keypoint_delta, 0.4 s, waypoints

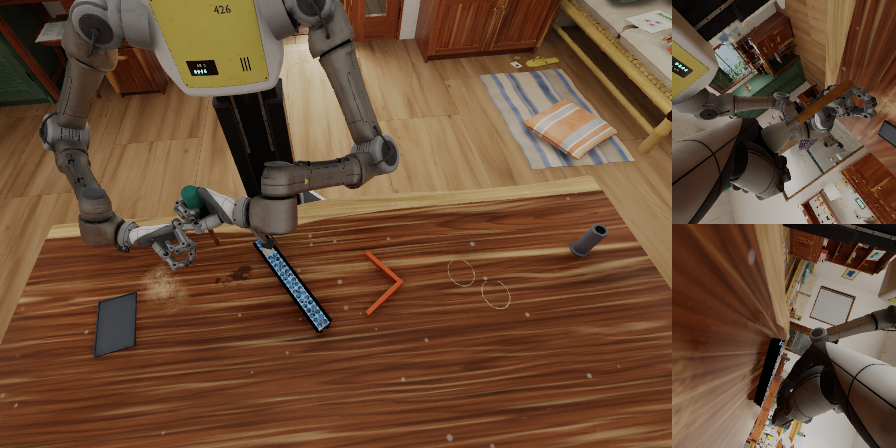R -398 787 418, 66 31 -68, 72 -1 69, 0, tips 19 45 122, 20 55 124, 7 48 72, -11 45 64. L -361 600 404, -86 3 -51, 51 -3 -86, 0, tips 22 -64 115, 21 -41 72, 6 -40 72, -10 -37 66. Base. Camera 869, -2 83 56, 100 2 0

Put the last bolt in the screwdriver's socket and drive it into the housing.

R504506509516479506514479507t501504498i501497499r500499501 L435514496506500492505501491t501493495i500494490m501490492r499492493 B500500500
